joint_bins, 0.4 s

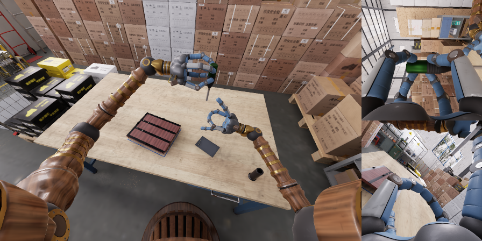R joints 90 36 -98 102 136 -55 -2, 628 -161 260, 34 92 19, 94 -34 0, 0, tips 0 -8 162, 135 0 166, 0 8 161, -134 0 166. L joints 33 59 -63 101 125 -53 -7, 639 -134 528, -17 -99 -1, -71 13 -70, 39, tips 0 31 176, 30 2 177, -1 -28 176, -28 -2 176. Torso joints 354. Base. Head 0 50. Camera 114 -1 834, 64 0 -77, 0 -100 0

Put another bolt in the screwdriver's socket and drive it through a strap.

128 128 128 128 128 128 128 0 128 128 128 128 128 128 128 128 128 128 128 128 127 126 127 127 128 126 126 32 128 128 128 128 128 128 128 128 128 128 128 128 128 128 128 128 128 128
